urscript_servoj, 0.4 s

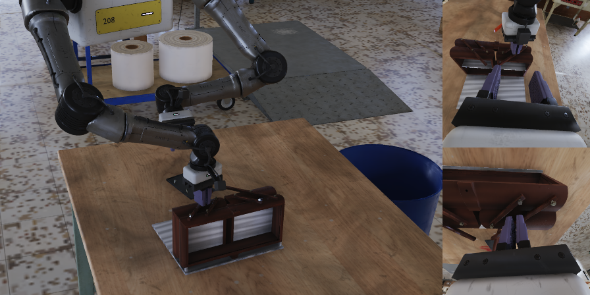R joints 57 13 -96 78 60 -72 -111, 472 -6 188, 0 0 -100, 5 -100 0, 6. L joints 41 28 -116 123 -43 -92 -81, 306 40 274, 90 -25 -36, -27 -96 -1, 54. Torso joints 583. Base. Camera 1778 -906 1174, -71 52 -46, 58 81 2
servoj([1.0003, 0.2238, -1.6769, 1.3617, 1.0529, -1.2543, -1.9356]) # right
rq_move(239) # right
servoj([0.7077, 0.4893, -2.0227, 2.1451, -0.7473, -1.6038, -1.4073]) # left
rq_move(108) # left
set_torso([0.583])
set_base([0.000, 0.000, 0.0000])

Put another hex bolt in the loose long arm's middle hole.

servoj([0.9975, 0.2330, -1.6790, 1.3763, 1.0480, -1.2541, -1.9289]) # right
rq_move(255) # right
set_base([0.000, 0.000, 0.0004])
